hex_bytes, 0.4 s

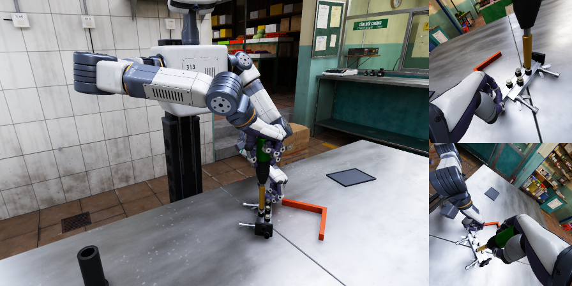R 117 276 605, 3 100 7, 93 -5 36, 29, tips 16 26 124, 24 69 125, 6 70 125, -10 43 56, -22 41 51. L 162 464 699, -17 96 -22, -76 2 65, 0, tips 18 -44 101, 20 -51 104, 7 -45 62, -10 -43 56, -22 -41 51. Camera 474, -1 35 94, 100 2 0

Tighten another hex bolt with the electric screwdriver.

7EA80E80482981E800DAD800800800800800800800800800800800800800800800800800800800800800FF9800800800800800800800800800800800800800800800
